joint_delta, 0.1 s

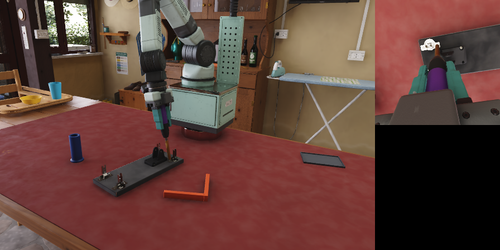R joints 22 35 29 131 -15 17 -65, 360 31 915, 1 21 -98, 99 -16 -2, 30. Camera 1125 572 1240, -82 -47 -33, -51 86 2

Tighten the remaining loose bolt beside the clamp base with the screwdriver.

R502502500500499498498471
